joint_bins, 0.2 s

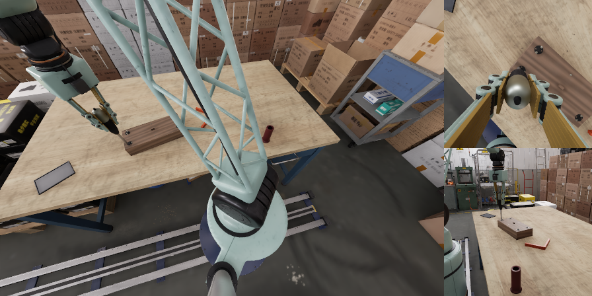R joints -1 20 118 0 41 1, 652 13 220, 3 0 -100, 0 -100 0, 35. Torso joints 9. Base. Camera 17 148 668, 29 -49 -82, -86 -51 0

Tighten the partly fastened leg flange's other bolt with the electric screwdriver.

128 128 128 128 128 128 34 128 128 128 128
